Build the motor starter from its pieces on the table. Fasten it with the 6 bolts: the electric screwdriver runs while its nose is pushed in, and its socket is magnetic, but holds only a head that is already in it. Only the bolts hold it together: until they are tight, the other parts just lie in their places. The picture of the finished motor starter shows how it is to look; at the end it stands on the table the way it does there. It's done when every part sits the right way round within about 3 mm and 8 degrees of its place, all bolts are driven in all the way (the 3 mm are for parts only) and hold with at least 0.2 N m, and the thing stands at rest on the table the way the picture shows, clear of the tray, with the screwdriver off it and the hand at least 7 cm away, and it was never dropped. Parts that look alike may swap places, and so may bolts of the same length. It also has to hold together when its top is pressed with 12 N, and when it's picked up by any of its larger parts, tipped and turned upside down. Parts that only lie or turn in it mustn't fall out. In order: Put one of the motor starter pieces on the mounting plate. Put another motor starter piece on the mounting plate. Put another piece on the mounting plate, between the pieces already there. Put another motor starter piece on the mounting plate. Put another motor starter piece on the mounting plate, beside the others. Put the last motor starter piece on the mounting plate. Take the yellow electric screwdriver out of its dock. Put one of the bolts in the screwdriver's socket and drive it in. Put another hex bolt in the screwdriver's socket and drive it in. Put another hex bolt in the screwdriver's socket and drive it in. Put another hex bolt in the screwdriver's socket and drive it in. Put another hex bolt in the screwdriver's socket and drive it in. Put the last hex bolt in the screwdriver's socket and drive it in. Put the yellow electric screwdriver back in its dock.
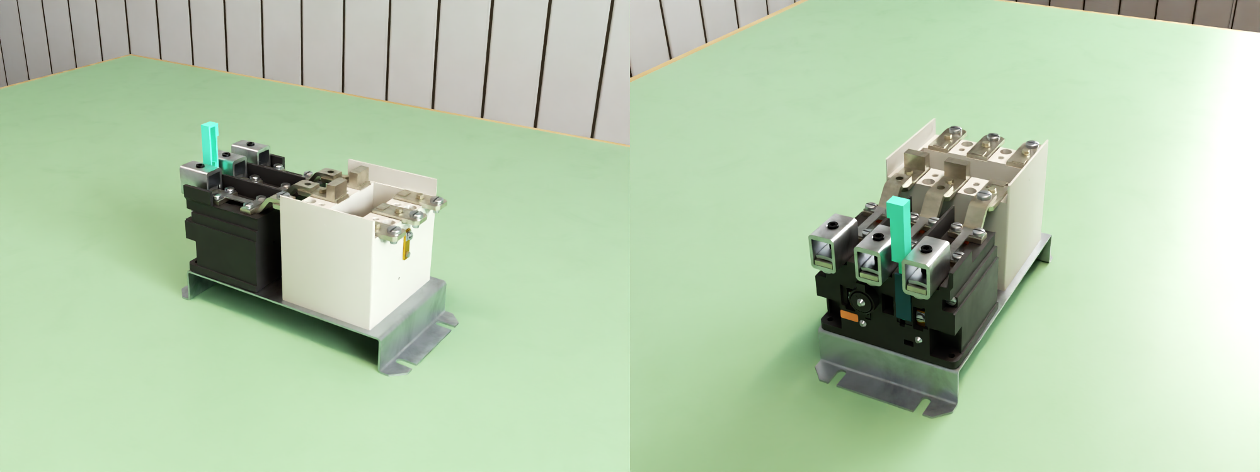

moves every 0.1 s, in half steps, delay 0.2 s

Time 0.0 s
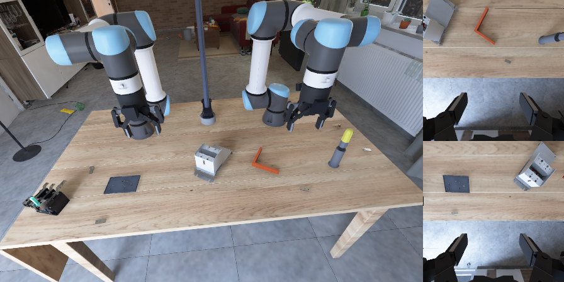C540 R443597381501600499600499508085 L572601384500600501600500508085

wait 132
L500502500500500500460
L504510500500496500460
L508522501500490500461
L516542501500482500500
L526562502500472500500
L532578501500466500500
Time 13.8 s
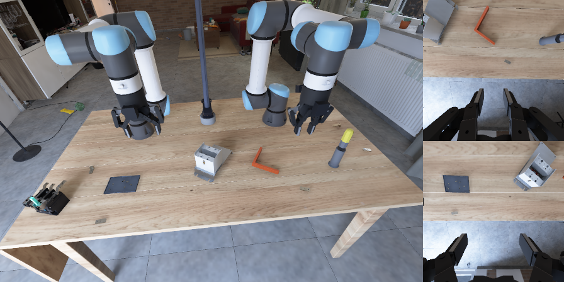C540 R443597381501600499600499508085 L573603384500600501599500511038

L534588501500462500500
L534592503500460500500
L534592503498460500500
L536592503498460498500
L534592503498460498500
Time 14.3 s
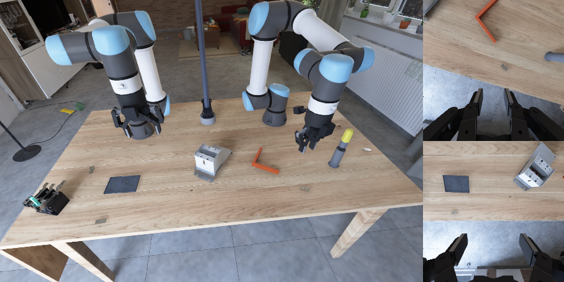C540 R443597381501600499600499508085 L581624384499600502591500542038

L534592501498460500500
L536594501500460500500
L534592503500460500500
L534594503498460500500
L530586502498464498500
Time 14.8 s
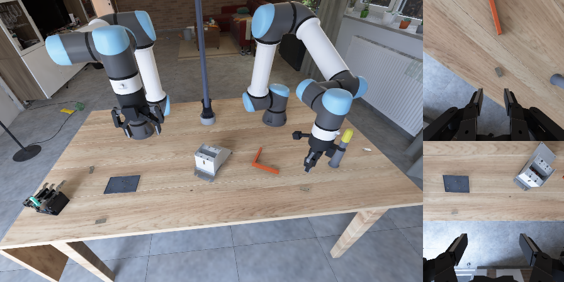C540 R443597381501600499600499508085 L591649384499600501569499572038

L528572502500468498500
L520554502500476500500
L514534501498484500500
L508516501
hold
